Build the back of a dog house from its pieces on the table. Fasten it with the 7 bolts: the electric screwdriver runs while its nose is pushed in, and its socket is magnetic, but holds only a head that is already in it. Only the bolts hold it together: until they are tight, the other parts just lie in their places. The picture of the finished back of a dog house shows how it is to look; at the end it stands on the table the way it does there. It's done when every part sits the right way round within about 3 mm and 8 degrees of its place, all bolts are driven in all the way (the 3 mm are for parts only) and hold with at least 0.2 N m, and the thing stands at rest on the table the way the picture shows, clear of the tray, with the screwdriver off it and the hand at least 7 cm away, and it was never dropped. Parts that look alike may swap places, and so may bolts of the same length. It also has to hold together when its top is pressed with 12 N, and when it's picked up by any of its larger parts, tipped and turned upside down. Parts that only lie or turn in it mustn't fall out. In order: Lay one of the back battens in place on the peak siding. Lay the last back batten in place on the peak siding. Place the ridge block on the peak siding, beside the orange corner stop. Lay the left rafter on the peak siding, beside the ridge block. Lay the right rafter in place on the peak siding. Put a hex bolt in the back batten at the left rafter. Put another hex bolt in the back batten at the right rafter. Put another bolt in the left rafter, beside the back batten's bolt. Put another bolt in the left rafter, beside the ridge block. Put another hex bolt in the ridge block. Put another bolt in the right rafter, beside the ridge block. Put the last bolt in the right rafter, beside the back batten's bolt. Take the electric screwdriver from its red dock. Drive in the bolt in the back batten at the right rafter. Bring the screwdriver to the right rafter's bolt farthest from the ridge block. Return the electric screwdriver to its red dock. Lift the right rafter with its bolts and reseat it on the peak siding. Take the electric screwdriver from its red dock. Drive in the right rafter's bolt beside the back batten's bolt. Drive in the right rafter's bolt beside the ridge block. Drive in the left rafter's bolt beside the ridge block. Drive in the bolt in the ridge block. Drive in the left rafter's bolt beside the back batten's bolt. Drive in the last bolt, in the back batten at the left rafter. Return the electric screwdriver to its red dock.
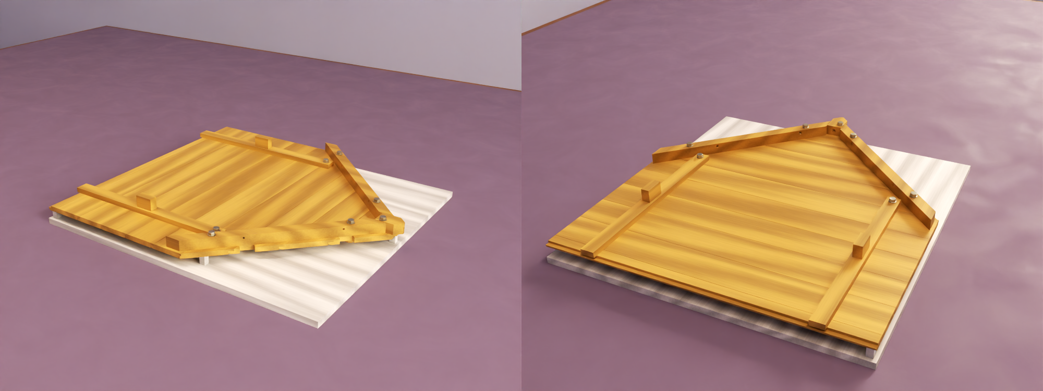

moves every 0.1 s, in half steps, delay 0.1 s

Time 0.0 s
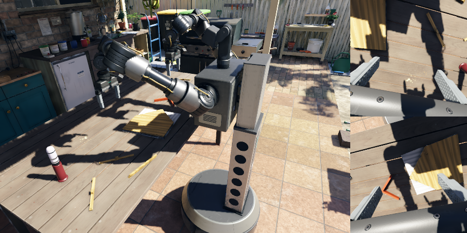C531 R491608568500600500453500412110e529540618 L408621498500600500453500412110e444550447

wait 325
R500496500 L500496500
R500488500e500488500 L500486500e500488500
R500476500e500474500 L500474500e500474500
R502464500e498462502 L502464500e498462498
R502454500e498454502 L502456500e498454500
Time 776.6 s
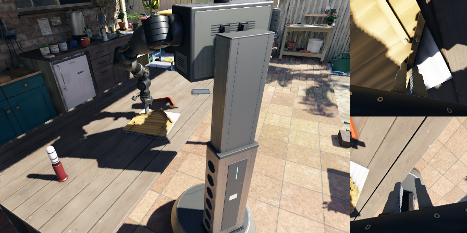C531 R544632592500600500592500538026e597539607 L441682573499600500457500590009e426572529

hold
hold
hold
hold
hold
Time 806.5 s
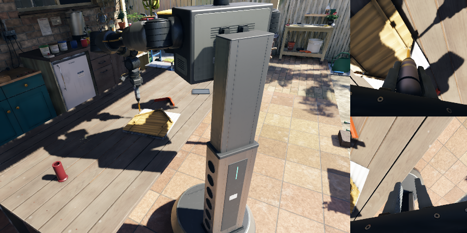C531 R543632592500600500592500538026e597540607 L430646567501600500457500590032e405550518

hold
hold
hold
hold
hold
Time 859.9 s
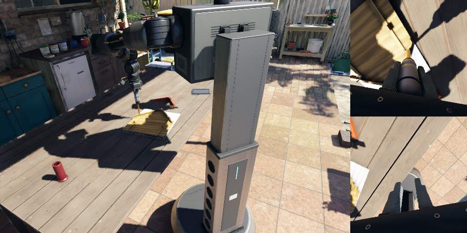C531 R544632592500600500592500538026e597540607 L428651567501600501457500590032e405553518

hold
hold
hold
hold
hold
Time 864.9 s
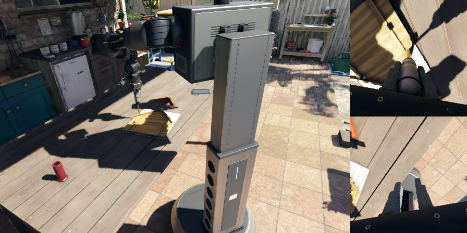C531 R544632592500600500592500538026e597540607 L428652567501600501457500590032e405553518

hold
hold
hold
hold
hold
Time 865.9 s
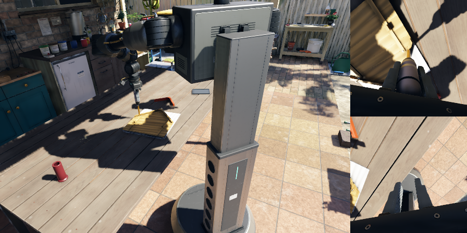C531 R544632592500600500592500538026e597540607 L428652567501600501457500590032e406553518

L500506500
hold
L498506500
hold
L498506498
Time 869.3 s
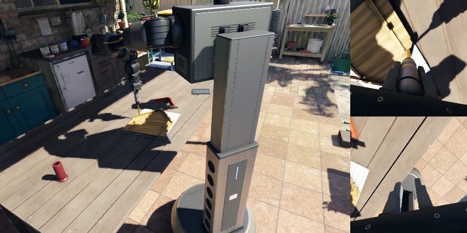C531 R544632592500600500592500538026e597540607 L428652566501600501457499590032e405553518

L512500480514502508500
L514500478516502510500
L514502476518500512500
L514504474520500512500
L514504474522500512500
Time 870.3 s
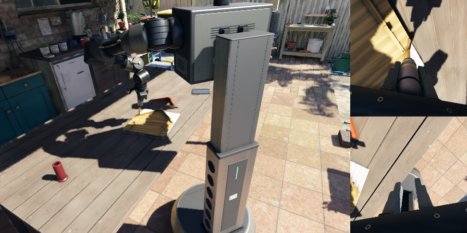C531 R544632592500600500592500538026e597540607 L434653557480592534461461584032e400560506

L504496494506500504500
L502494498
L500494498
hold
hold
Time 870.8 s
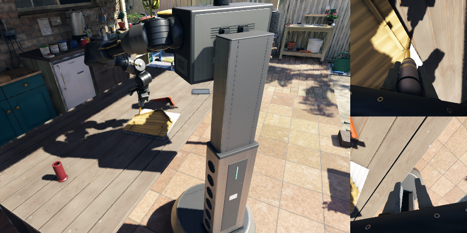C531 R544632592500600500592500538026e597540607 L436653555476589539463455581032e400561505

hold
hold
hold
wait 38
L500496500
L502484502
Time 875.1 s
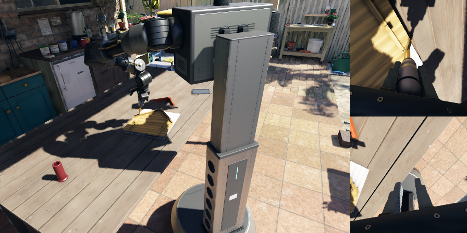C531 R544632592500600500592500538026e597540607 L436653555476589539463455581032e400561505

L506470506498500498500
L518466522492500494500e512468540
L532468540484500490500
L544478554476498486500
L553486564470498482500
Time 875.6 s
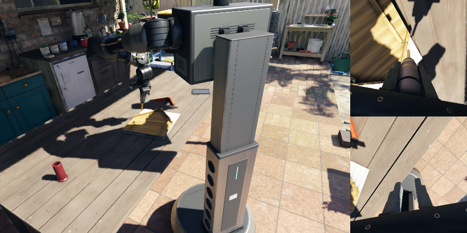C531 R543632592500600500592500538026e597540607 L440647560481593532461463584032e402556512

L559488567470500482500
L561486567472500482500
L555490558474500482500
L546494548478500486500
L530500534486500490500
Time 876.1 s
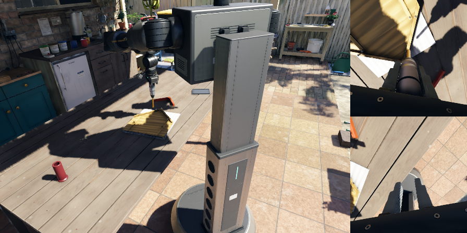C531 R544632592500600500592500538026e597540607 L454644577497600506457493590032e417552531

L518502520492500494500
L506502508
hold
hold
hold
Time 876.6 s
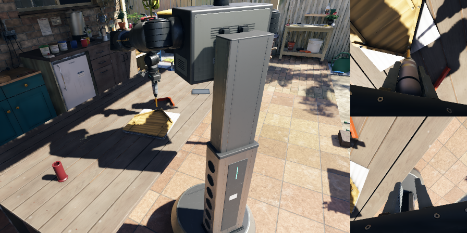C531 R543632592500600500592500538026e597540607 L458645581501600500457500590032e423553537

hold
hold
hold
hold
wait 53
L498504498
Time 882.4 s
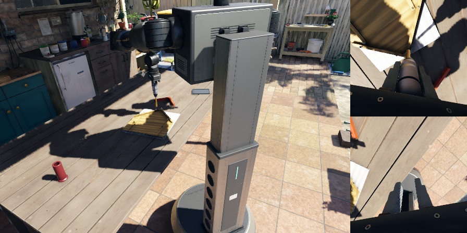C531 R544632592500600500592500538026e597540607 L458645581501600501457500590032e423553536

L494510494
L494514492
L496514494
L498512496
L498508498
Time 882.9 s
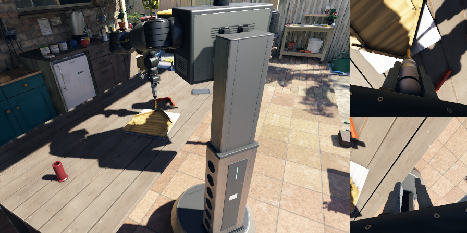C531 R543632592500600500592500538026e597540607 L457648580501600501457500590032e423554536

L500504500e504496504
L500504500
hold
L500502500
hold
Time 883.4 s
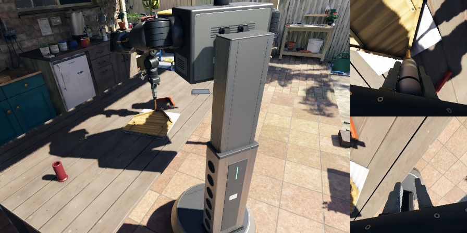C531 R544632592500600500592500538026e597540607 L456650580500600501457499590032e423555536

L500498500498500500500
hold
hold
hold
hold
hold
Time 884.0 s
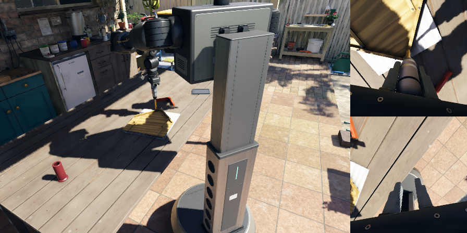C531 R544632592500600500592500538026e597540607 L456650580500600500457500590032e423555536

hold
hold
hold
hold
hold
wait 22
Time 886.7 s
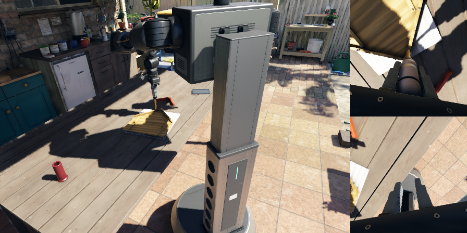C531 R544632592500600500592500538026e597540607 L456650580501600500457500590032e423555536

hold
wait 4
L500500500
L500502500
L500504500
L500506498
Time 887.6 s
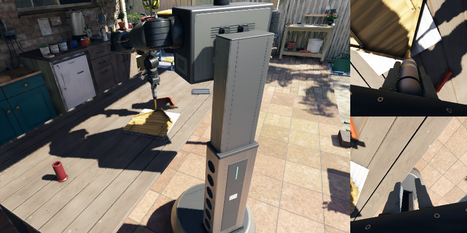C531 R544632592500600500592500538026e597540607 L456650580500600500457500590032e424555536

L500508498
L500510500
hold
L500508498
hold
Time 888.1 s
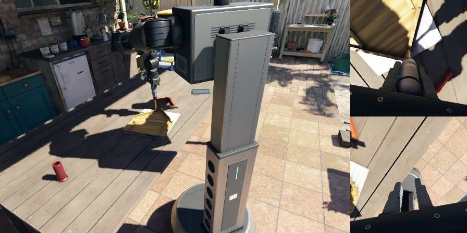C531 R544632592500600500592500538026e597540607 L456651580500600500457500590032e424555536

hold
hold
hold
L500508498
hold
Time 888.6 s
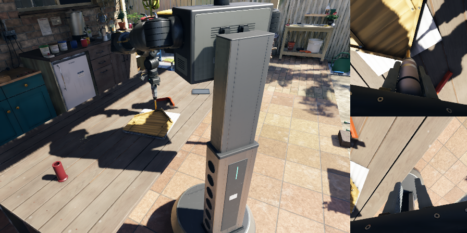C531 R544632592500600500592500538026e597540607 L456651580500600500457500590032e424555536

L500508498
hold
hold
hold
hold
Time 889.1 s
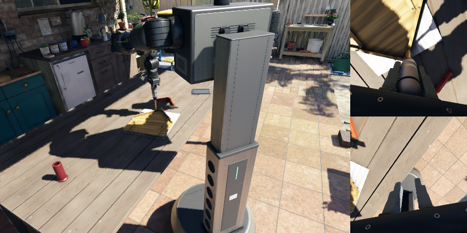C531 R544632592500600500592500538026e597540607 L456651580500600500457500590032e424555536

hold
hold
hold
L500508498
hold
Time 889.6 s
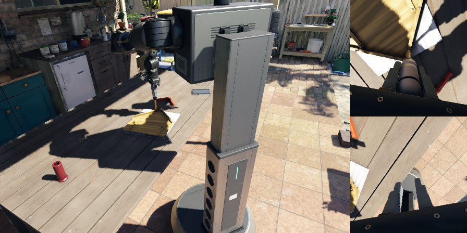C531 R544632592500600500592500538026e597540607 L456651580500600500457500590032e424556536

L500508496
hold
hold
hold
L502508498
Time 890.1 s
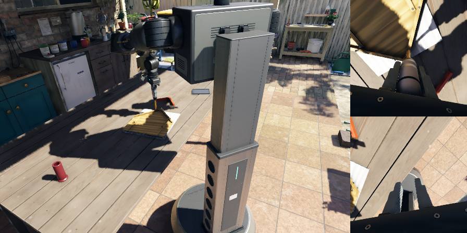C531 R544632592500600500592500538026e597540607 L456651580500600501457499590032e424556536

hold
hold
L500508498
hold
L500508498
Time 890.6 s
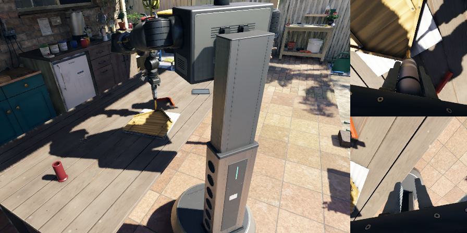C531 R544632592500600500592500538026e597540607 L456651580500600500457500590032e424556536

L500508498
L500508500
hold
hold
L500508498
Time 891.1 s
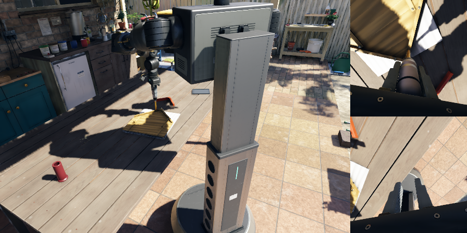C531 R544632592500600500592500538026e597540607 L456652580500600500457500590032e424556536

hold
hold
L500508498
hold
hold
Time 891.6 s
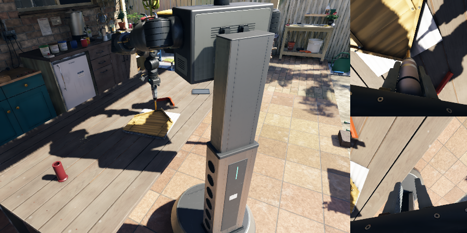C531 R544632592500600500592500538026e597540607 L456652580500600500457500590032e424556536

hold
hold
hold
L500508498
hold
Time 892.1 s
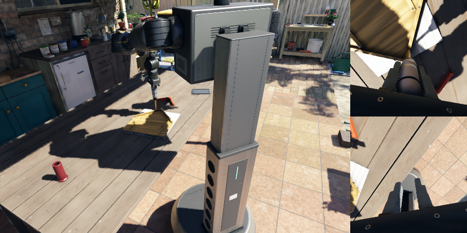C531 R544632592500600500592500538026e597540607 L456652580500600500457500590032e424556536

hold
hold
hold
hold
hold
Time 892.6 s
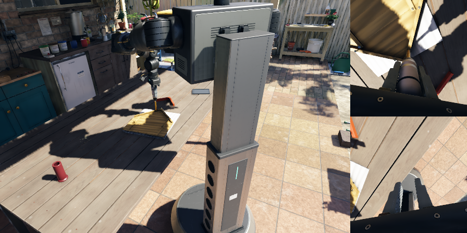C531 R544632592500600500592500538026e597540607 L456652580500600500457500590032e424556536

hold
L500508498
hold
hold
hold
